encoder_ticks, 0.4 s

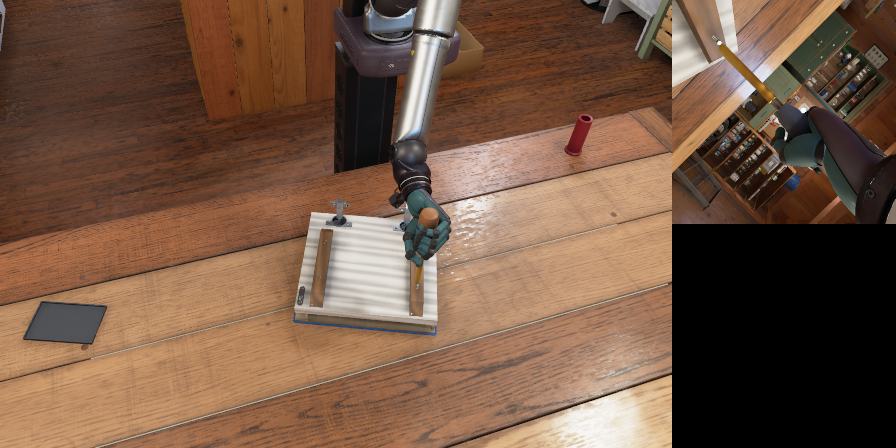R joints 5 59 -17 89 -10 -46 -80, 749 -213 235, 70 -71 -7, 67 69 -27, 0, tips 35 62 104, 20 36 69, 5 35 71, -9 29 72, -21 28 71. Torso joints 746. Base. Camera 1365 -565 1087, -64 21 -74, 30 95 1
2105,2722,1858,3057,1935,1524,1135,0,35,62,104,20,36,69,5,35,71,-9,29,72,-21,28,71,746,0,0,2048

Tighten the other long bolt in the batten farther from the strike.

2113,2725,1869,3056,1934,1524,1129,0,35,64,102,20,45,58,3,44,52,-10,41,46,-22,39,44,746,0,0,2048
